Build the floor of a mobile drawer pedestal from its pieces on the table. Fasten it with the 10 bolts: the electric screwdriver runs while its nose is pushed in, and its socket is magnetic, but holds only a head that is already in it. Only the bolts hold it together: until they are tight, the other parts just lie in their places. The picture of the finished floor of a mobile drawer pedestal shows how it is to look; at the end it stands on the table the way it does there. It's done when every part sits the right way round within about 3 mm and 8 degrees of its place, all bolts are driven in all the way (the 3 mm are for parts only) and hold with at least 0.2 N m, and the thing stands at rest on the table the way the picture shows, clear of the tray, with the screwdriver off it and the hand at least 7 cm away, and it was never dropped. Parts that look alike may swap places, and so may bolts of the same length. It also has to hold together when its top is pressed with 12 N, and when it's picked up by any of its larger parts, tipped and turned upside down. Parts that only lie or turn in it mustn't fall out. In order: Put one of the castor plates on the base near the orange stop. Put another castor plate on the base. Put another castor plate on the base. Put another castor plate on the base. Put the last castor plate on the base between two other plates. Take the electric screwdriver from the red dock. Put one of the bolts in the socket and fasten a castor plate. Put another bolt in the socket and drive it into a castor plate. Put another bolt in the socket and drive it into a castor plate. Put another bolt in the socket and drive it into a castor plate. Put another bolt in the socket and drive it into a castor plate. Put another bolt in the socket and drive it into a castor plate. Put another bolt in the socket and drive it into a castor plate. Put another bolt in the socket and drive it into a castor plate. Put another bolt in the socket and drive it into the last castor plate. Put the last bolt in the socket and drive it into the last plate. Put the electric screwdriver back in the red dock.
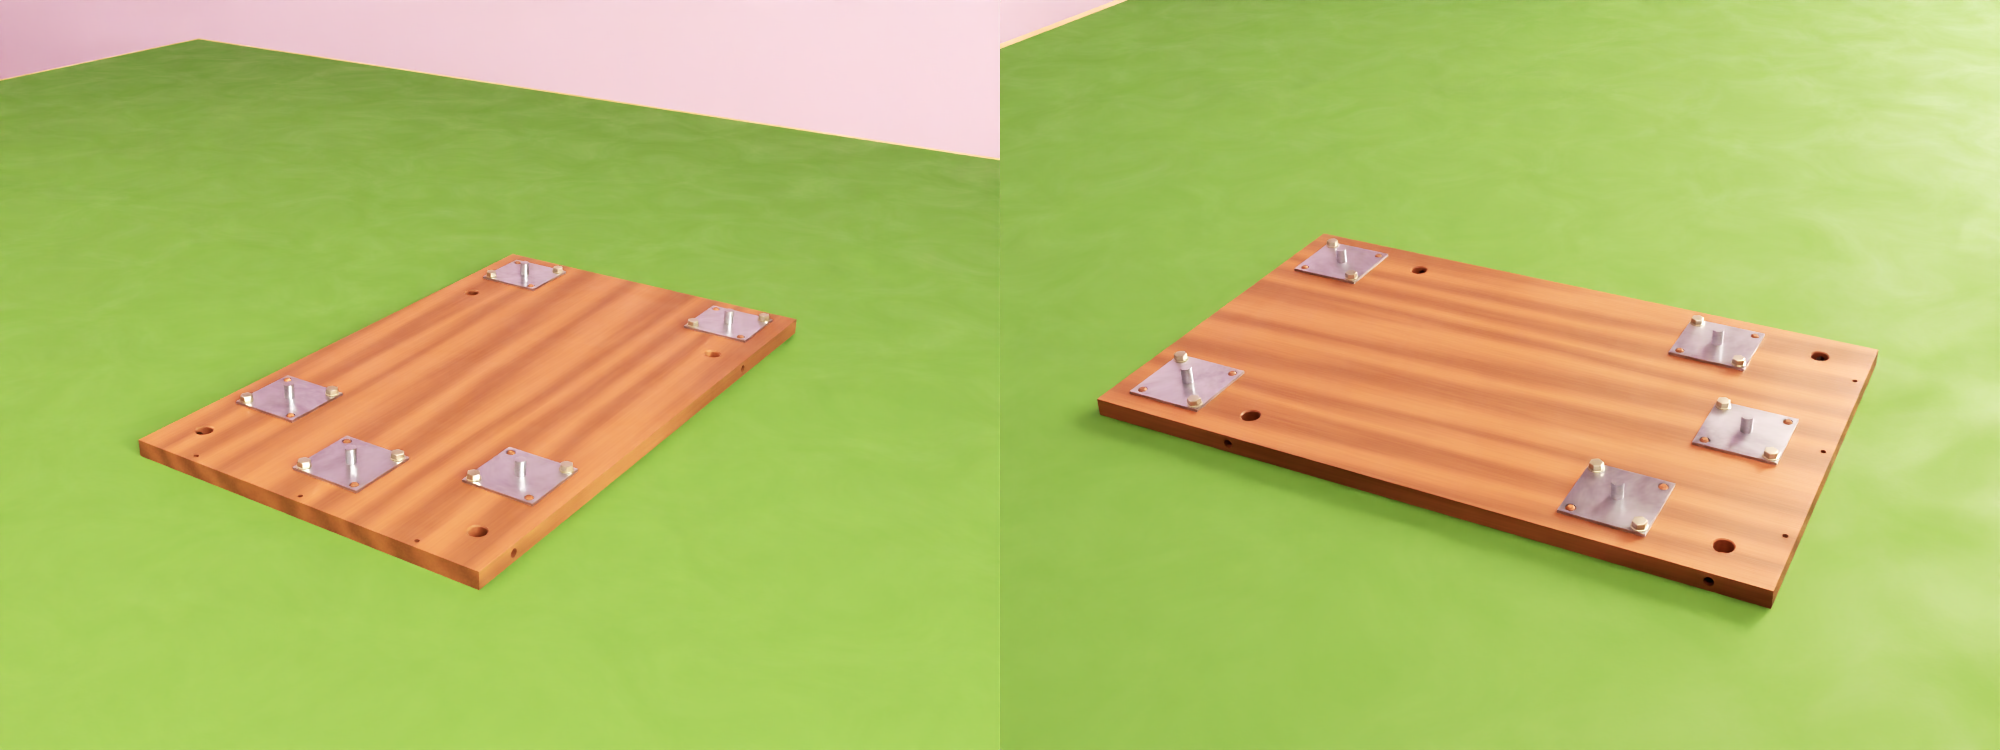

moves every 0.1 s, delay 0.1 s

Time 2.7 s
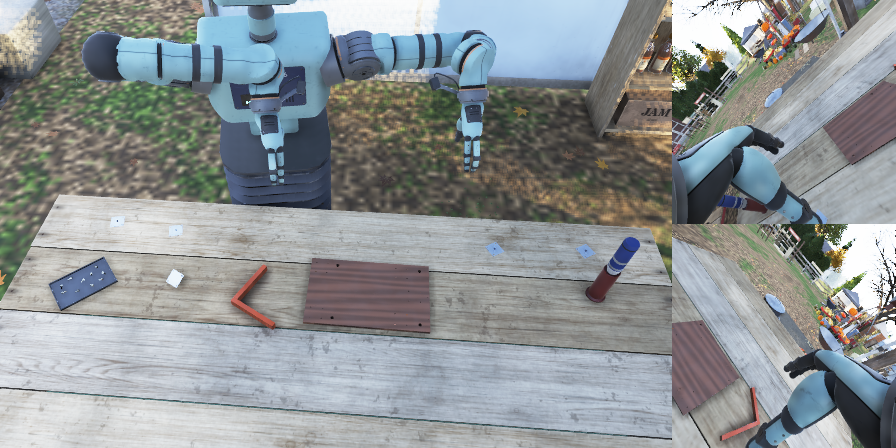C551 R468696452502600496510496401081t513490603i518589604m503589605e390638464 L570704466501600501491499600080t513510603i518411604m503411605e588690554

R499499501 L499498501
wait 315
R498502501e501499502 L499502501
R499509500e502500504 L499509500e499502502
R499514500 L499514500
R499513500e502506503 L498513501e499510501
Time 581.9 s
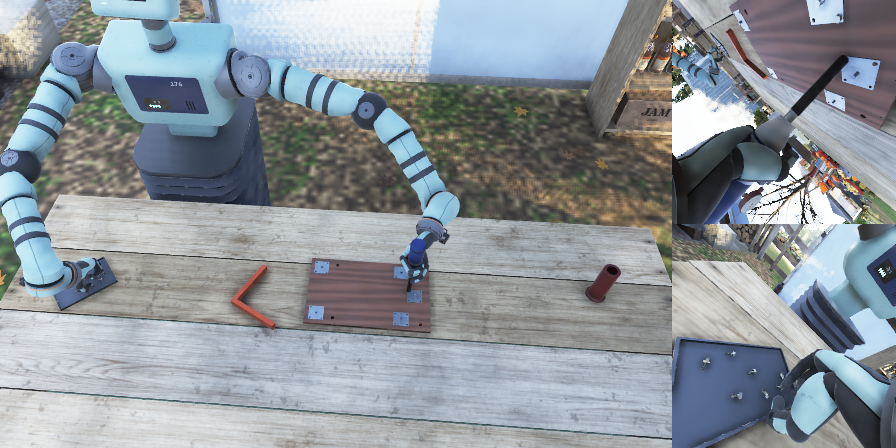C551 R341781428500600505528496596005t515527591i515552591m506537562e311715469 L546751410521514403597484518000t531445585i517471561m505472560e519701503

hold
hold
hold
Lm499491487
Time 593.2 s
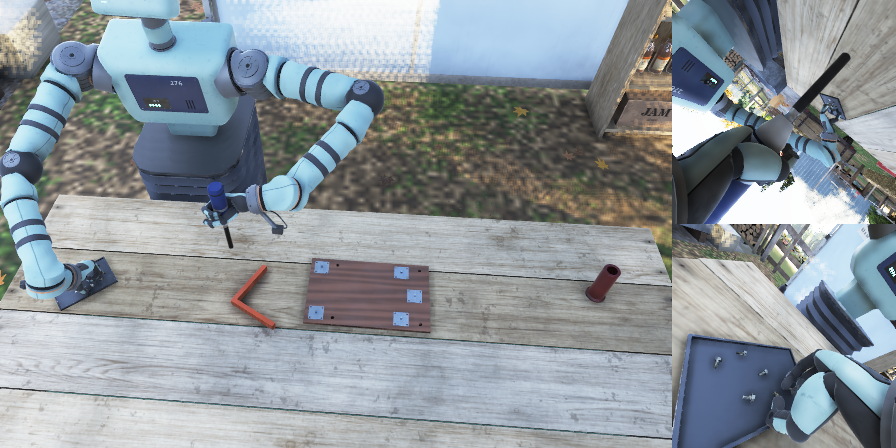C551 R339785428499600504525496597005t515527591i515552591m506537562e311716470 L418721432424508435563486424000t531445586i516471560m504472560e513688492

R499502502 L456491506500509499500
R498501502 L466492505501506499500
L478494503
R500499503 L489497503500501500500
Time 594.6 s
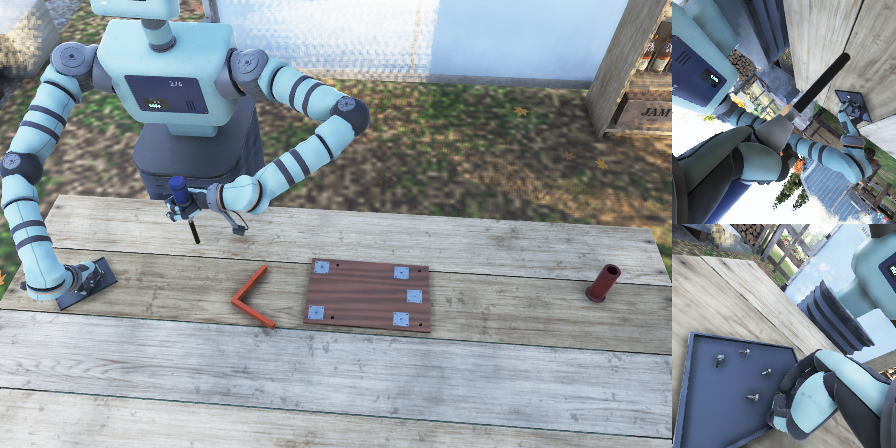C551 R338786429499600504525496597001t515529591i515549592m506537562e311717470 L402719434418509443556485418000t531445586i516471560m505472560e506688482

Rt500503500i500495500 Lm499491487
Rt500503500i500495500
Rt500503500
Rt500499500i500500501
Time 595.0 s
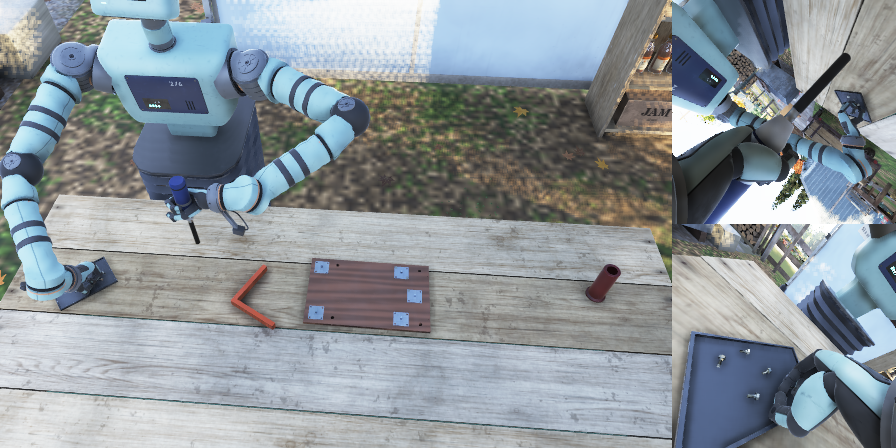C551 R338786429499600504525496597000t515533591i516544592m506537562e311717470 L402719434418509443556485418000t531445586i516471560m504472560e506688482

Rt500501499i500499499
Rm500500498
Rt500502499i500498499
Rm500500498
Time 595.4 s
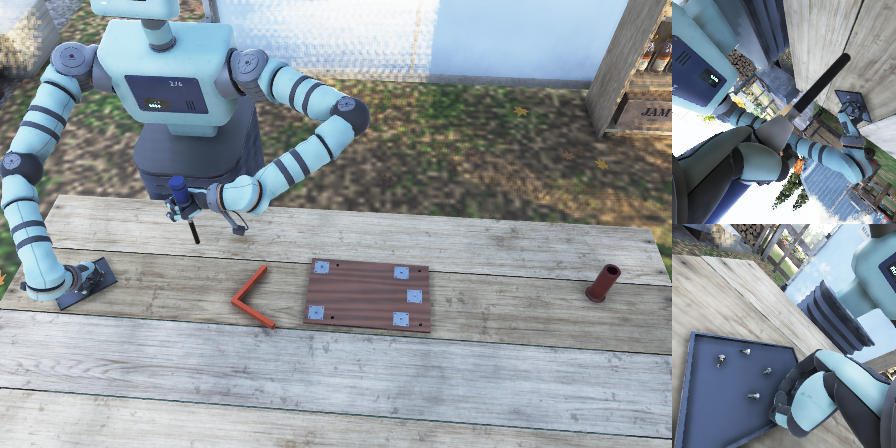C551 R338786429499600504525496597000t515533590i516544591m506537560e311717470 L402719434418509443556485418000t531445586i516471560m504472560e506688482

hold
Rm500500499
hold
hold
hold
hold
Lm500491487
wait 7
Lm501491486
hold
hold
hold
hold
hold
Lm500491487
hold
Lm499491487
Ri500497499
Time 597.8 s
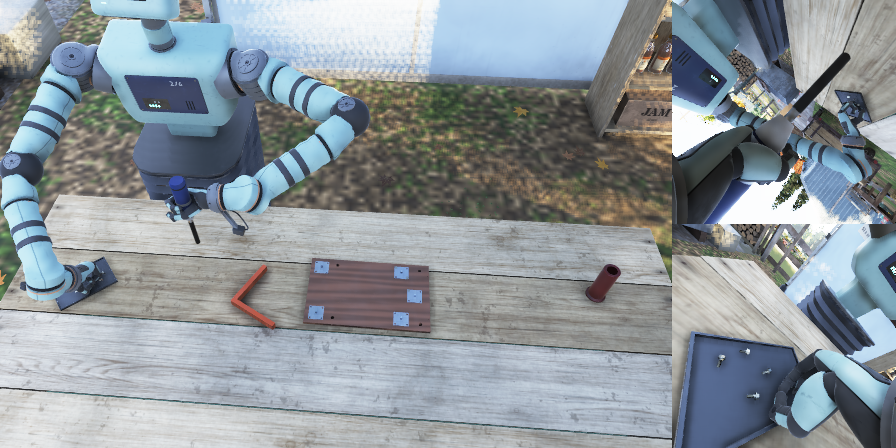C551 R338786429499600504525496597000t515533590i516544592m506537559e311717470 L402719434418509443556485418000t531445586i516471560m505472560e506688482

R499498502500500499500t501503499i501497498m500500499
R499497502499500498500m500500498
R499495502499500496500t500503499
R499493502499500493500m500500498
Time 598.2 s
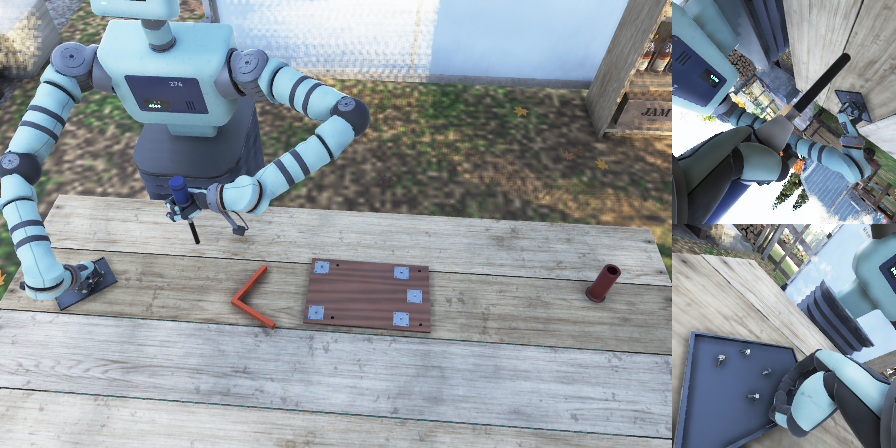C551 R338786429501600504525496597000t515533591i516543592m506537558e310717470 L402719434418509443556485418000t531445586i516471560m504472560e506688482

R498492502498500490500
R498491501497500488500
R499490501496500486500
R500490502496500485500 Lt497492495
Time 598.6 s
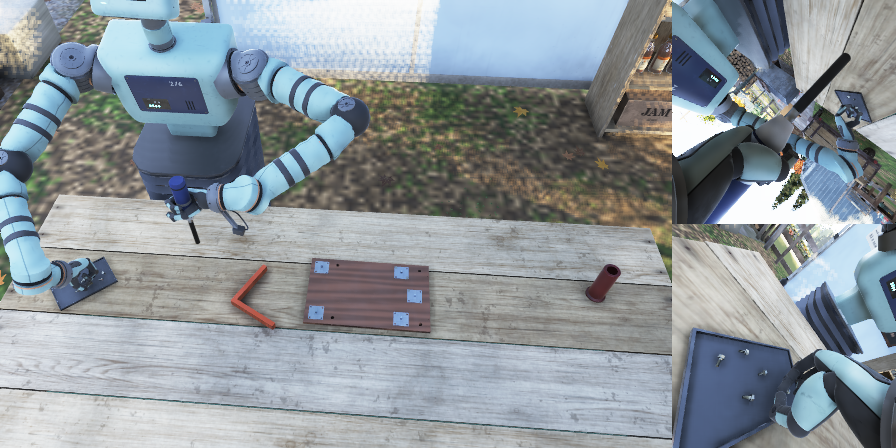C551 R339783428517599500525496597000t515533591i516543592m506537556e304717472 L402719434418509443556485418000t531445586i516471560m504472560e506688482

R501489503496502485500
R503487503496505486500
R506486503497507489500
R508486503498509492500
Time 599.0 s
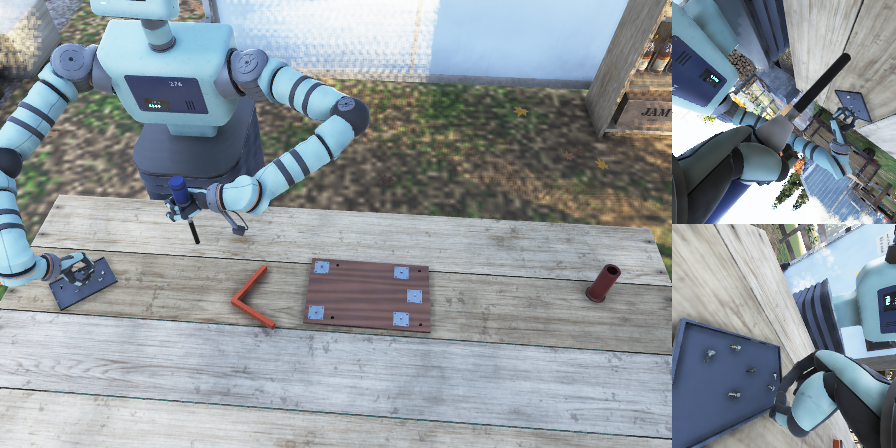C551 R341778429537592492528497596000t515533591i516543592m506537556e295718477 L402719434418509443556485418000t530445586i516471560m504472560e506688482

R512487503498513494500
R515488504499515496500e488499509
R517489504500516498500
R519490505500518499500t501502499 Lm500491487
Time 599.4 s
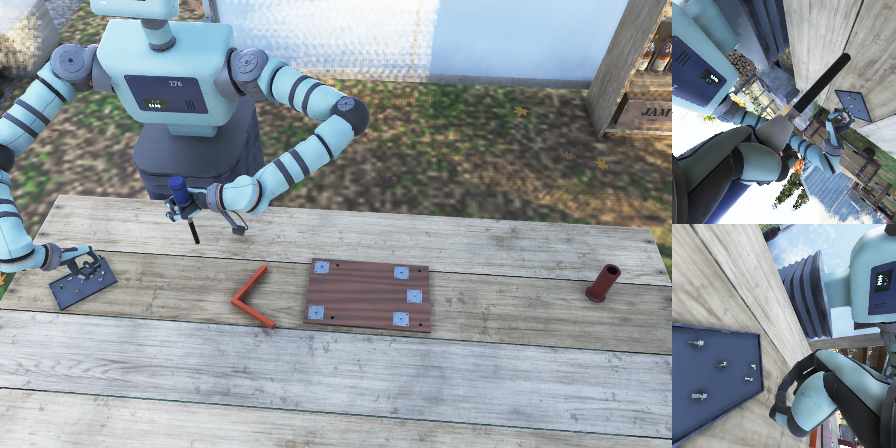C551 R347773430541589482547496588000t515533591i516543592m506537556e289719482 L402719434418509443556485418000t530445586i516471560m504472560e506688482

R519492505500519499500
R519494505500518499500
R520493505500518500500
R521492505500518500500
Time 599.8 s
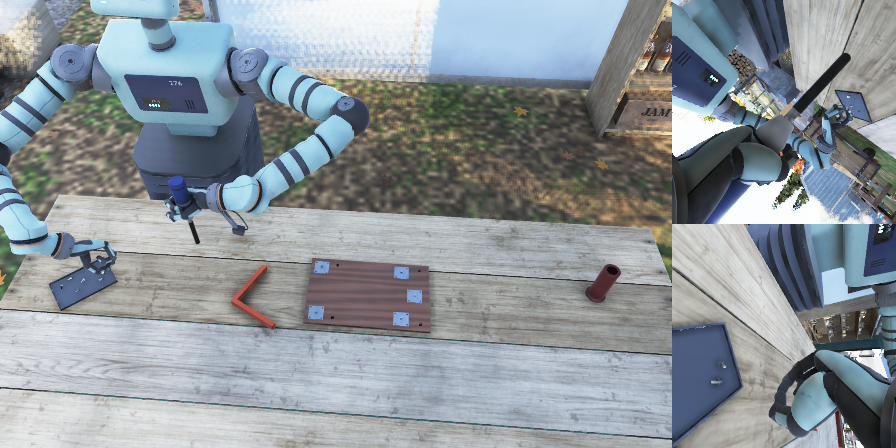C551 R355770431535589471570496571000t515533591i517543591m506537556e284719485 L402719434418509443556485418000t530445586i516471560m504472560e506688482

R521494505499517499500
R520496505498517499500 Lt498492495
R519497505497516499500 Lm501491487
R518497504497514498500e501497498
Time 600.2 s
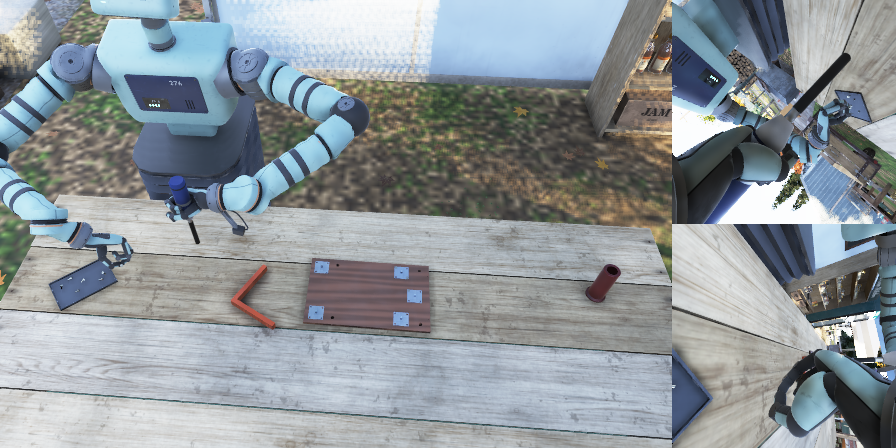C551 R363768433526589461586497550000t515533591i517543591m506537556e283719487 L402719434418509443556485418000t531445586i516471560m504472560e506688482

R517496503496513498500
R515496503495512498500
R513497504495510498500
R512497504494509498500
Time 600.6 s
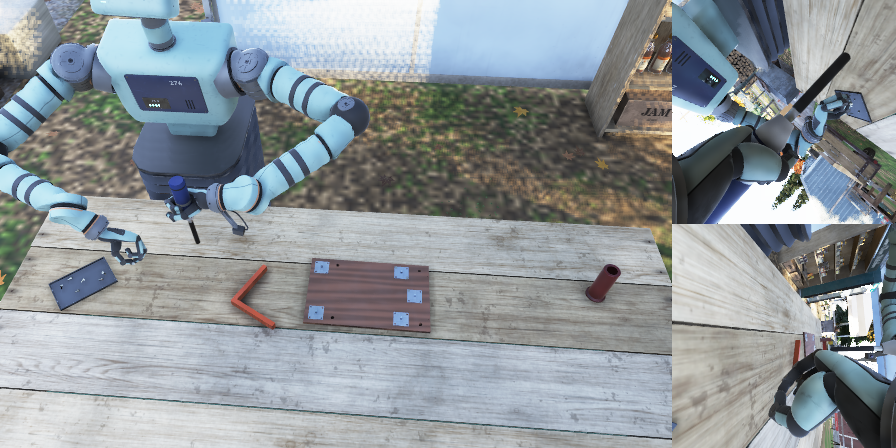C551 R371767434520585451594497533000t515533591i517543591m506537556e283718486 L402719434418509443556485418000t531445586i516471560m505472560e506688482

R511497504493509498500 Lm500491486
R511497503492509498500
R512498504492509498500
R512498504491509499500 Lm499491487
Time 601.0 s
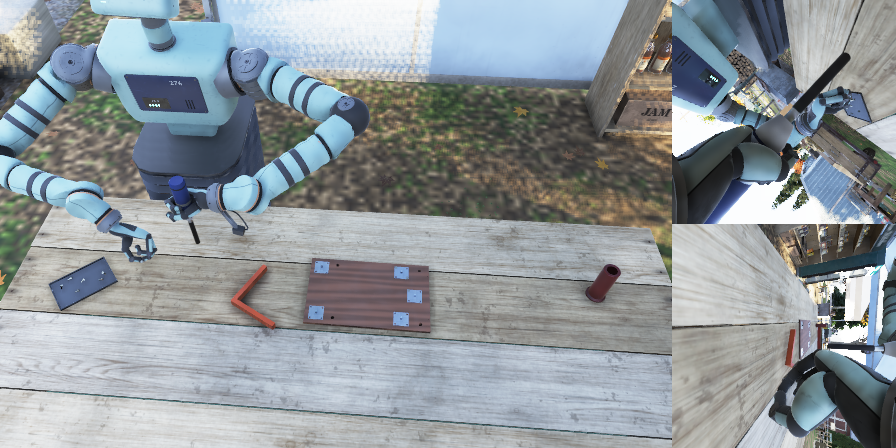C551 R376767435514579441598497520000t515533591i517543591m506537556e285723487 L402719434418509443556485418000t531445586i516471560m505472560e506688482

R513497504489509499500
R514497504488508499500i500498499
R515497504487508499500
R517497504486507499500t500502499
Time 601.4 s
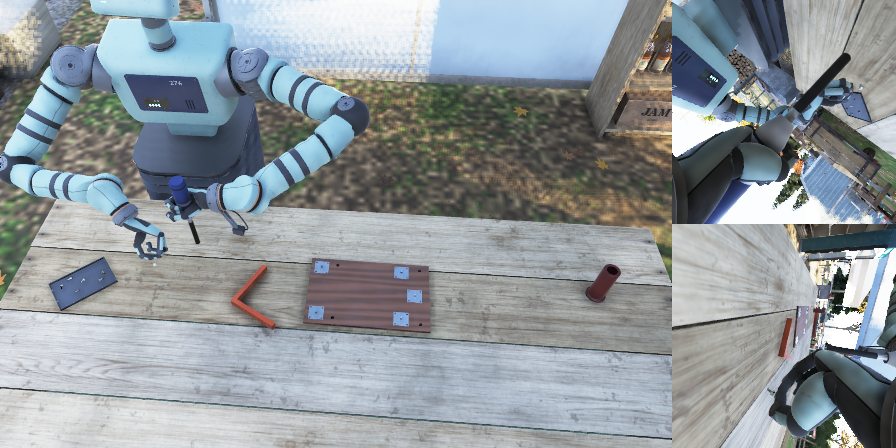C551 R383766436506567426600497506000t516534590i516542591m506537556e293740492 L402719434418509443556485418000t531445586i516471560m504472560e506688482

R518498505485506500500
R519499506484505500500
R521498506483503500500
R521497505483501501500
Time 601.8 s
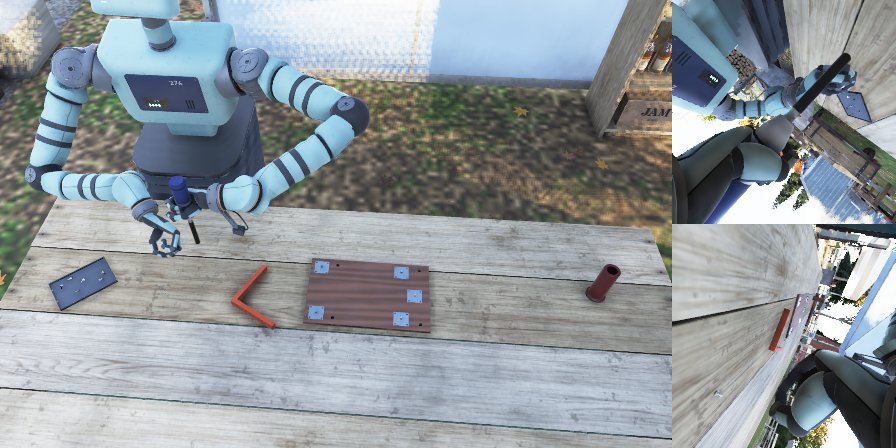C551 R390765437501550414600497499000t515534590i516542591m506537556e301750497 L402719434418509443556485418000t531445586i516471560m504472560e506688482

R522497504484501501500
R524498505485501501500
R524496505487500501500
R521494505490499501500
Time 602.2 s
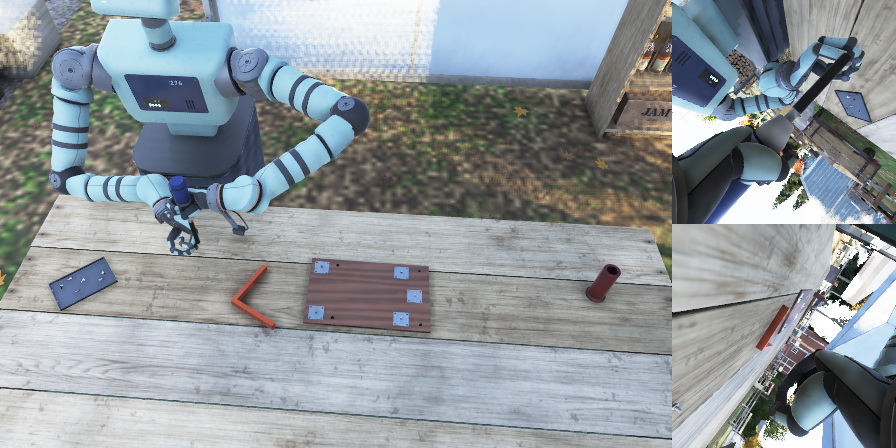C551 R401763438499529404600498498000t515534590i516542591m506537556e312758502 L402719434418509443556485418000t531445586i516471560m504472560e506688482

R517493504493499500500 Lm500491487
R513492503495500500500 Lt498492494
R510492503497500500500
R507494502
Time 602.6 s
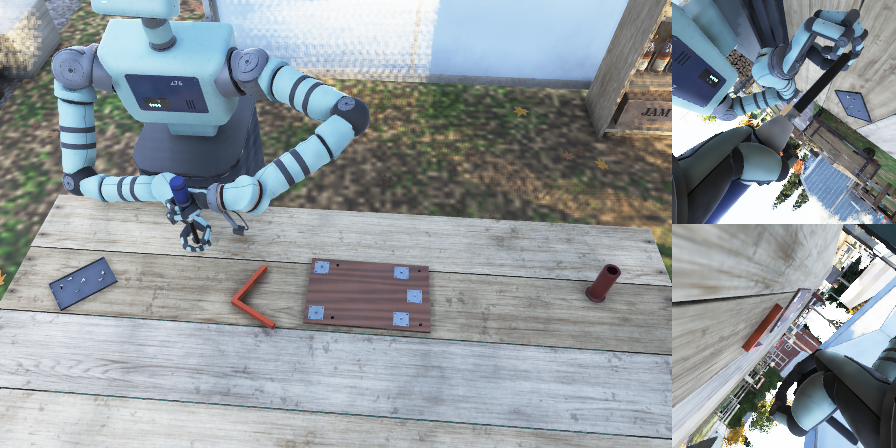C551 R409760438499519402600499499000t515534590i516542591m506537556e321760503 L402719434418509443556485418000t531445585i516471560m504472560e506688482

R504495501 Lt498492495
R500495500
R499496501
Lm501491486
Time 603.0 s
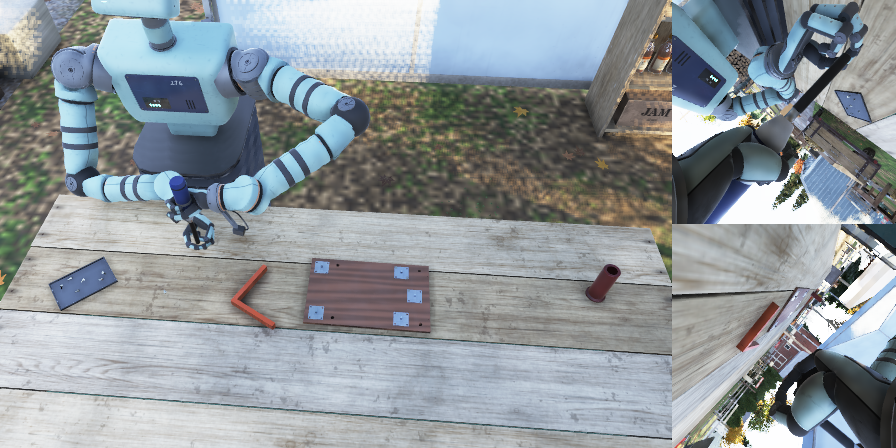C551 R410759438499519402600499499000t515534590i516542591m506537556e322760502 L402719434418509443556485418000t531445585i516471560m504472560e506688482

hold
hold
hold
hold
Ri500499500
Rm500500501 Lm500491487
hold
hold
Lm499491487
hold
Rm500500501
hold
hold
hold
hold
hold
Lt497492495
hold
hold
hold
hold
hold
Lm500491487
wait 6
Lm501491487
Lt498492495
hold
hold
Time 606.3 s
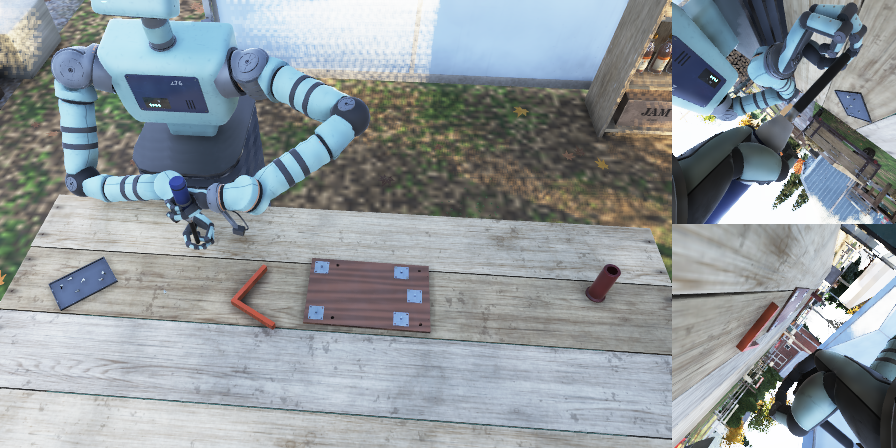C551 R410759438499519402600499499000t515534590i516542591m506537558e322760502 L402719434418509443556485418000t531445585i516471560m505472560e506688482

hold
hold
Lm500491486
hold
hold
Lm499491487
hold
hold
hold
hold
hold
hold
hold
hold
hold
hold
hold
hold
Lm500491487
hold
hold
hold
hold
hold
hold
hold
Lm501491486
hold
hold
hold
hold
hold
Lm500491487
hold
hold
Lm499491487
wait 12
Li501492482m500491487
hold
hold
hold
hold
hold
Lm501491487
hold
hold
hold
hold
hold
Lm500491486
hold
hold
Lm499491487
hold
hold
hold
hold
hold
hold
hold
hold
hold
hold
Lm500491487
hold
hold
hold
hold
hold
hold
Lm501491487
hold
hold
hold
hold
hold
Lm500491486
hold
hold
Lm499491487
hold
hold
hold
hold
Li502493482
hold
hold
hold
hold
hold
Rt500504498i501497498 L499496501m500491486
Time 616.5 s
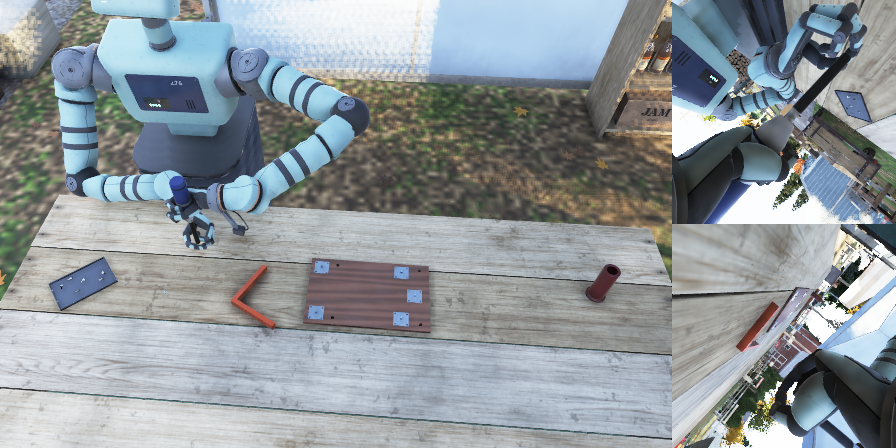C551 R410759438499519402600499499000t515534590i516542591m506537558e322760502 L402719434418509443556485418000t531445585i517471560m504472560e506688482

Rt501510494i502491494 L500492501
Rt502516489i503486489m500500498 L502485502
Rt502518487i503484487 L505476503
R499498501t503518487i504484487m500500497 L508471505
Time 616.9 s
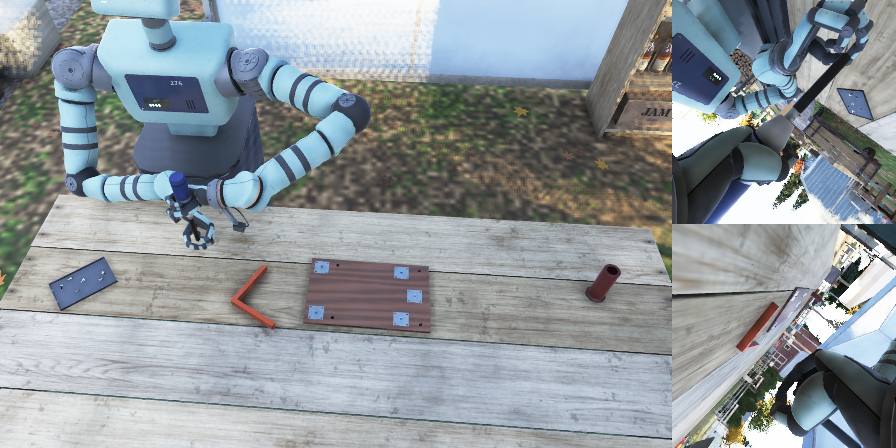C551 R410759438499519402600499499000t515534590i516542591m506537557e322760502 L403715434418509443556485418000t531445585i517471560m504472560e506687483

Rt503518487 L514473509
Rm500500498 L520477513500500500500
Rt503519487m500501498 L524481515m501491487
L522484515i501492483
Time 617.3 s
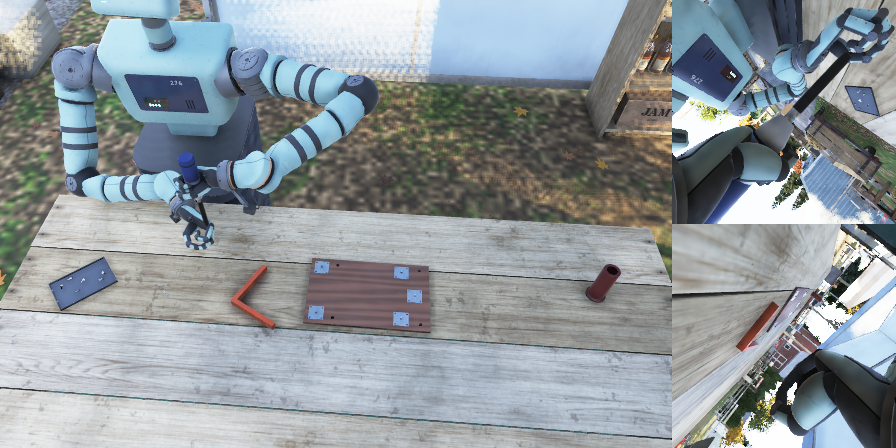C551 R410759438499519402600499499000t515535590i516542591m506537554e322760502 L411704438419509442556485419000t531445585i517471560m504472560e511680490

L516489512
R498500501t503517487i504484487 L508493508
R494503499502500500500t501510492i502491492m500500502 L503496503
R491506498506500500500t500499498i500503498m499499504 L500498501m500491487
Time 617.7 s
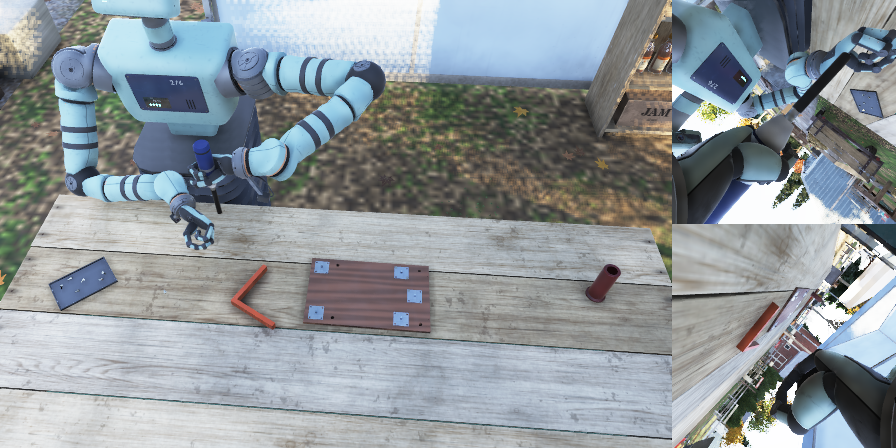C551 R409759438499520402600499499000t515535591i516542591m506538553e322760502 L417701442419509443556485418000t531445585i517471560m505472560e515677499

R488507496513500499500t500492500i499510500m499499507e491494491
R488506495521500499500
R490503495527501499500m500500502 Lm499491487
R492501496531502498500m500500502
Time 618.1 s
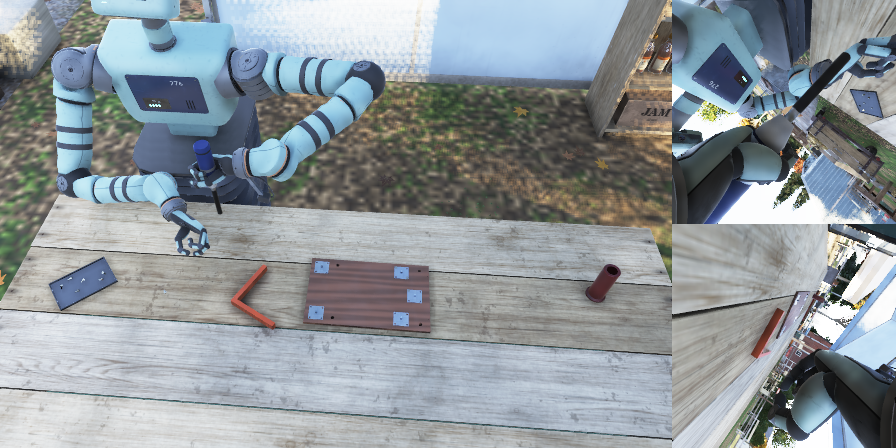C551 R405764437499543410600498498002t515529590i515550591m505537560e318758499 L417701442419509443556485418000t531445585i516471560m505472560e515677499

R494500497533504497500m500500502e507486481
R495499497532508496500
R495500496530512495500
R495501496529515494500m500500501e513490488
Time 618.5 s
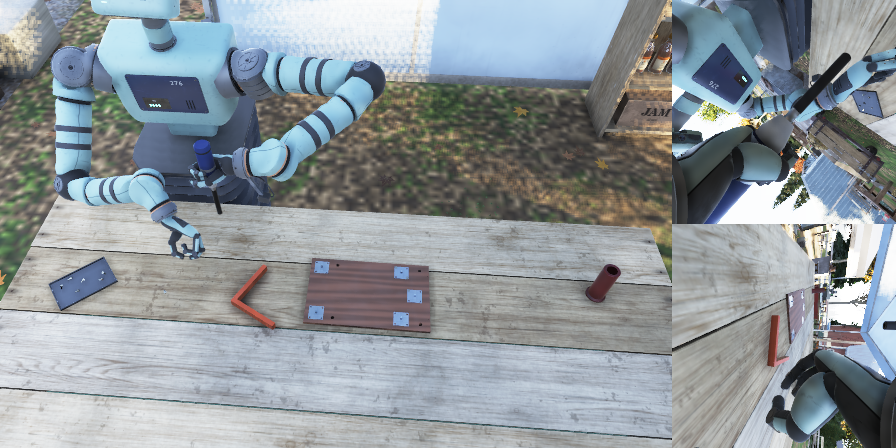C551 R402766436496580441599495487005t515527591i515552591m505536562e321752492 L417701442419508443556485418000t531445585i516471560m504472560e515677499

R495501496527518493500e506486484
R495501496523520493500e503487487
R494503496517524493500e501491491
R493504497511528495500e501495495
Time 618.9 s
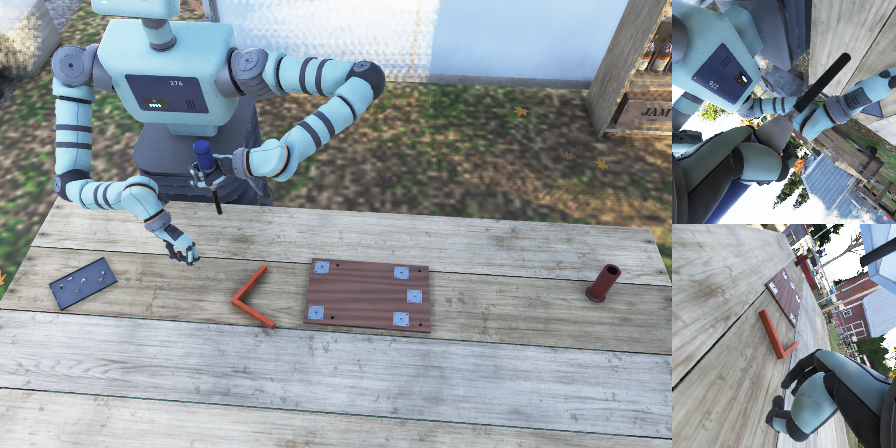C551 R401767436494597477590495457005t515527591i515552591m505536562e325748487 L417701442419509443556485418000t531445585i516471560m504472560e515677499

R493504498505531497500e503497497
R493504498501532499500e504496496
R493505498500533500500e507496496 Lm500491487
R492505498500533500500e512497496
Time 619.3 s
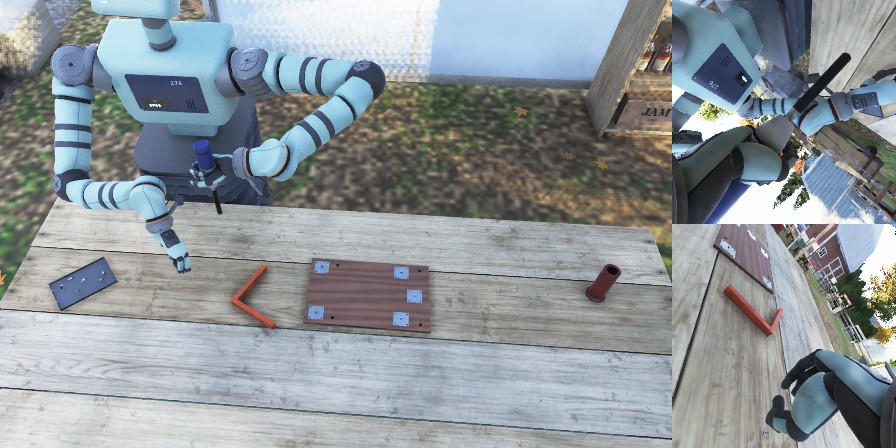C551 R399770436490599488560496420005t515527591i515552591m505536562e326746485 L417701442419509443556485418000t531445585i516471560m504472560e515677499

R492505497499533500500 Li501493482
R492505497499534500500
R491503498500534500500e530509511
R491502498500533499500
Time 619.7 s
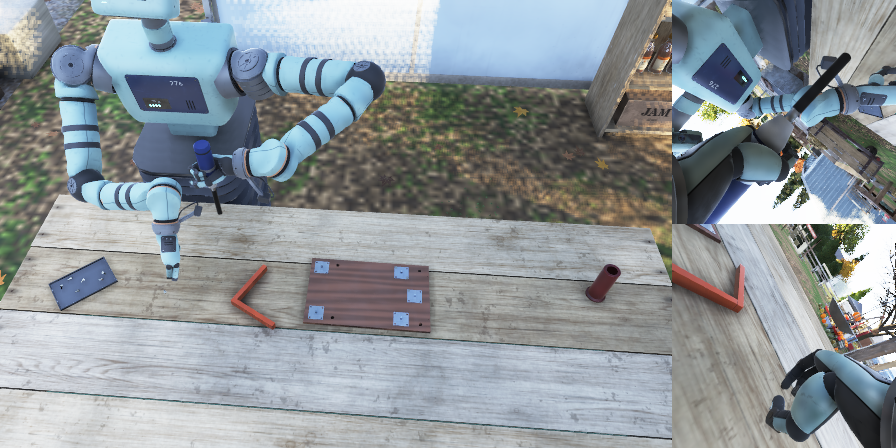C551 R397773434486599495512496401005t515527591i515552591m505536562e334748486 L417701442419509443556485418000t531445585i516471560m504472560e515677499

R489502496499532498500e523502506
R486504495498530496500e509496499
R483507494497523493500e494498497
R481510494496515491500
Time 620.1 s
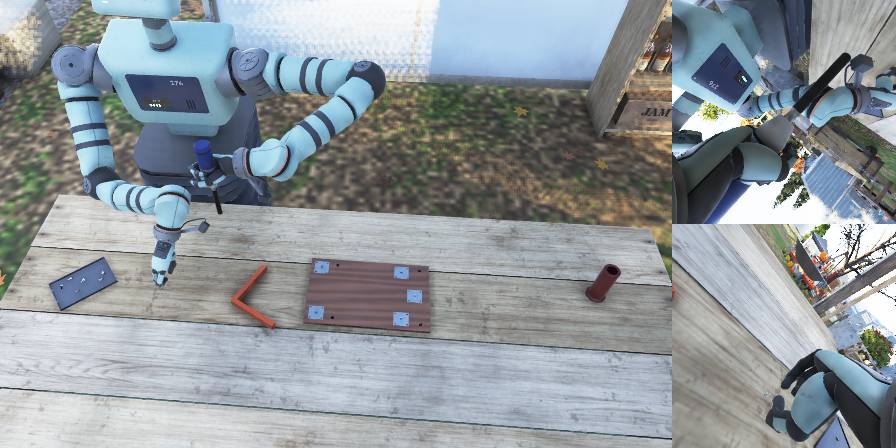C551 R393775431490599499466496406005t515527591i515552591m505536562e342749489 L417701442418508443556485418000t531445585i516471560m504472560e515677499

R485511496497507492500 Lm501491487
R491509499498502495500
R496503501
R499499501499500499500
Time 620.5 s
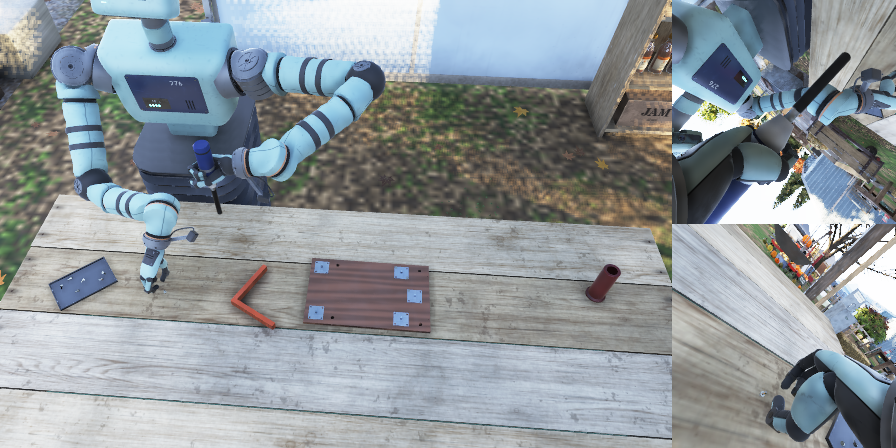C551 R388780429500600496456496410005t515527591i515552591m505536562e336751490 L417701442418509443556485418000t531445585i516471560m505472560e515677499

hold
R499499501 Lm500491487
hold
hold
Lm499491487
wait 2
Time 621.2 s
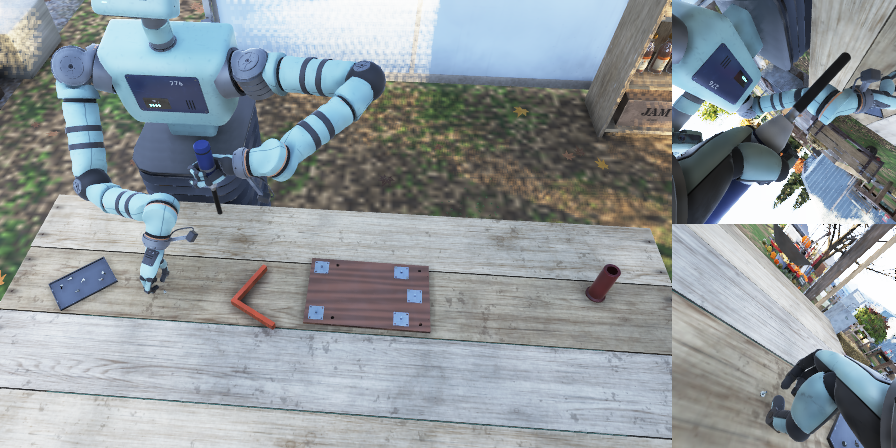C551 R389780429500600495456496410005t515527591i515552591m505536562e335751490 L417701442418509443556485418000t531445585i516471560m505472560e515677499

hold
hold
hold
hold
hold
hold
hold
Lm500491487
hold
hold
hold
hold
hold
hold
hold
Lm501491487
hold
hold
hold
hold
Lm500491487
hold
hold
hold
Lm499491487
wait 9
Lm500491487
hold
hold
hold
R500501500
R502504499
R503506499
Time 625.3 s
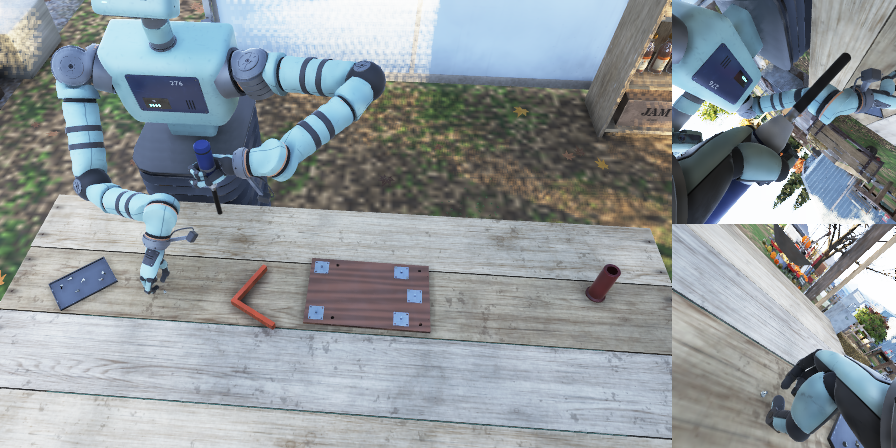C551 R389780429500600495456496410005t515527591i515552591m505536562e335751490 L417701442418509443556485418000t531445585i516471560m504472560e515677499

R503507499
R502507500 Lm501491487
R500506501
R500504501
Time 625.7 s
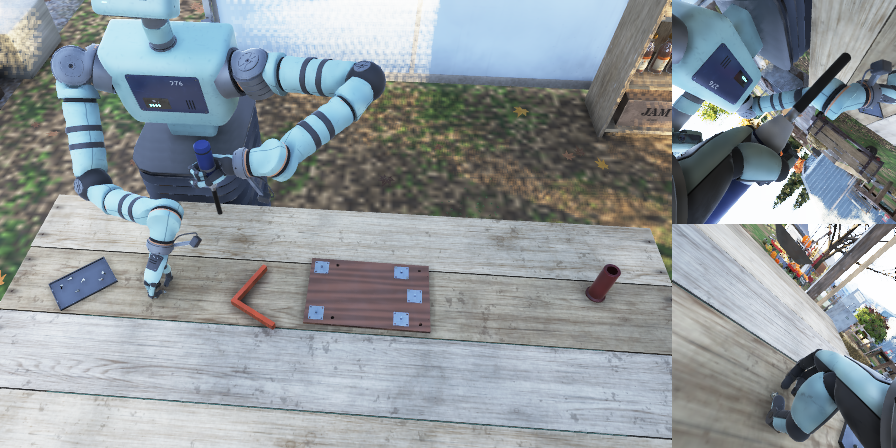C551 R390785428500600495456496410005t515527591i515552591m505536562e336751490 L417701442419509443556485418000t531445585i516471560m505472560e515677499

R499502501
R499500501
hold
Lm500491487
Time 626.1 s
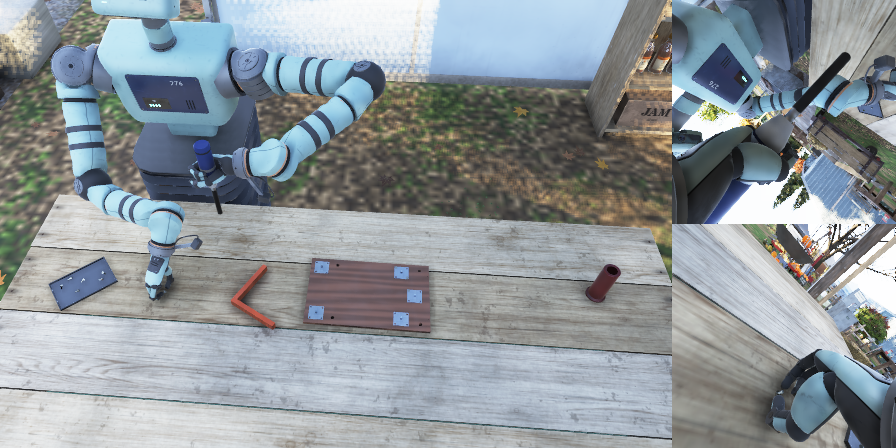C551 R390786428500600495456496410005t515527591i515552591m505536562e336751490 L417701442418509443556485418000t531445585i516471560m505472560e515677499

hold
Lm499491487
Rt500502500i500498500
Rt499505500i500495500
hold
Rt500504500i501495500
Rt500503500i500495500
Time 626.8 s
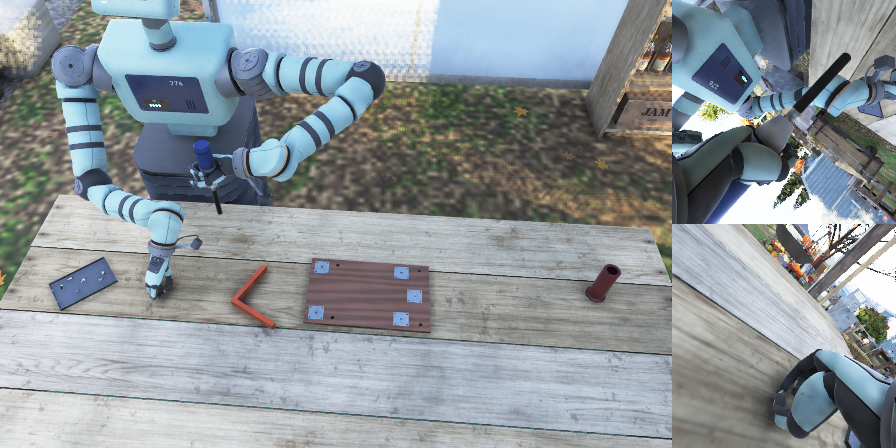C551 R390786428500600495456496410000t514532591i515547592m505536562e336751490 L417701442418509443556485418000t531445585i516471560m504472560e515677499

Rt500503500i500495500
Rt500499500i500499500
Rt500500499i500499499m500500499
Rm500500498
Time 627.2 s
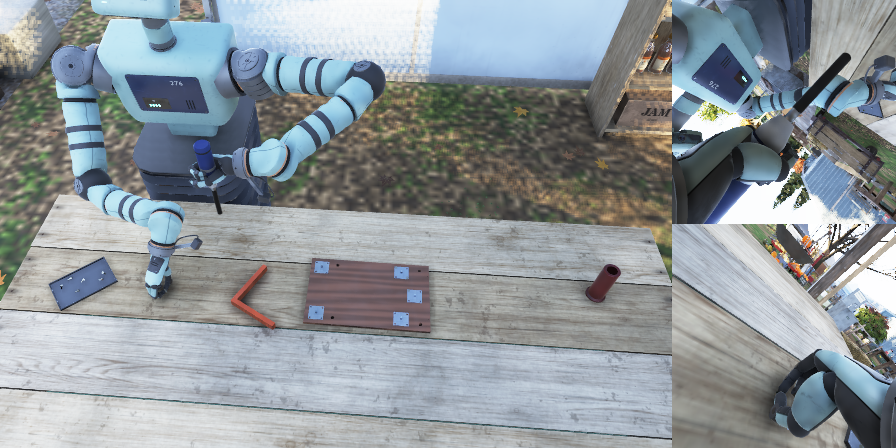C551 R390786428500600495456496410000t514532591i516545592m505536562e336751490 L417701442418509443556485418000t531445585i516471560m504472560e515677499

Rt501503499i501497499
Rm500500498
Ri500498499m500500498 Lm500491487
R499498502500500499500i500498499
